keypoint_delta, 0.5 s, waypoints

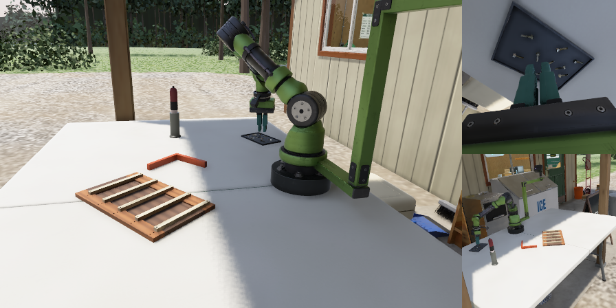R 135 333 1288, 7 99 12, -97 3 24, 10. Camera 382, 1 33 94, 100 -2 0

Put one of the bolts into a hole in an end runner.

R466515502564479501590479537
